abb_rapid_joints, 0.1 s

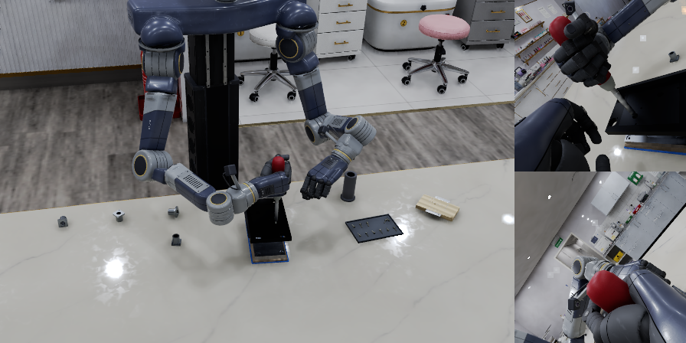R joints 28 32 -52 69 123 -84 -1, 403 30 257, -76 64 11, 65 76 10, 0, tips 35 62 104, 20 35 71, 5 35 68, -10 32 63, -22 31 60. L joints 38 24 -38 97 62 -85 -55, 469 93 147, 10 -27 -96, -35 89 -29, 6, tips 18 -32 107, 18 -62 108, 7 -43 74, -10 -40 66, -21 -40 59. Torso joints 591. Base. Camera 1615 -572 1149, -75 33 -57, 38 92 2
T_ROB_R: MoveAbsJ [27.8,32.1,-51.8,69.3,122.6,-83.7,-1.4], vmax, fine, tool0;
T_ROB_R: g_MoveTo 0.0;
T_ROB_R: Set_thumb [35.3,61.5,103.7];
T_ROB_R: Set_index [19.6,34.9,70.9];
T_ROB_R: Set_middle [5.0,35.4,68.0];
T_ROB_R: Set_ring [-9.9,32.1,63.4];
T_ROB_R: Set_little [-22.1,31.1,60.4];
T_ROB_L: MoveAbsJ [37.6,23.6,-38.4,96.8,62.2,-85.4,-54.7], vmax, fine, tool0;
T_ROB_L: g_MoveTo 5.7;
T_ROB_L: Set_thumb [17.7,-32.0,106.7];
T_ROB_L: Set_index [18.0,-62.1,108.2];
T_ROB_L: Set_middle [6.6,-43.2,73.8];
T_ROB_L: Set_ring [-10.0,-40.1,65.7];
T_ROB_L: Set_little [-21.4,-39.5,59.3];
Set_torso [590.7];
Set_base [0.0,0.0,0.0];

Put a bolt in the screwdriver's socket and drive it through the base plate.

T_ROB_R: MoveAbsJ [27.8,32.1,-51.9,69.5,122.4,-83.6,-1.5], vmax, fine, tool0;
T_ROB_R: Set_thumb [34.1,64.4,102.7];
T_ROB_R: Set_index [21.4,46.0,57.0];
T_ROB_R: Set_middle [5.2,43.4,58.1];
T_ROB_R: Set_ring [-9.8,41.1,55.4];
T_ROB_R: Set_little [-22.6,40.2,46.5];
T_ROB_L: g_MoveTo 5.2;
T_ROB_L: Set_thumb [18.1,-31.9,107.1];
T_ROB_L: Set_index [18.7,-61.5,108.2];
T_ROB_L: Set_middle [6.6,-43.2,74.0];
T_ROB_L: Set_ring [-10.1,-40.0,65.7];
T_ROB_L: Set_little [-20.9,-39.6,58.8];
